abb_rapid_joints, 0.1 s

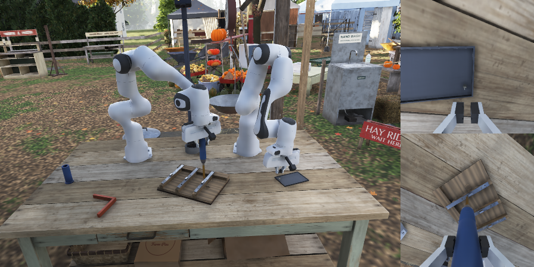R joints 22 11 26 118 -6 52 23, 446 69 254, 1 1 -100, 50 -87 0, 32. L joints -63 14 37 162 -12 8 -178, 401 471 50, 4 -12 -99, 29 -95 12, 9. Camera 1645 70 798, -93 -1 -38, 1 100 -5
T_ROB_R: MoveAbsJ [22.5,10.6,26.4,118.4,-6.2,51.7,22.5], vmax, fine, tool0;
T_ROB_R: g_MoveTo 32.1;
T_ROB_L: MoveAbsJ [-62.7,14.5,36.8,161.7,-12.1,8.1,-177.5], vmax, fine, tool0;
T_ROB_L: g_MoveTo 9.3;

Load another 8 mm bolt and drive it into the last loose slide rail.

T_ROB_R: MoveAbsJ [22.5,10.6,26.4,118.3,-6.2,51.9,22.5], vmax, fine, tool0;
T_ROB_R: g_MoveTo 0.0;
T_ROB_L: MoveAbsJ [-60.1,15.4,33.8,161.5,-13.7,7.1,-176.0], vmax, fine, tool0;
T_ROB_L: g_MoveTo 9.6;
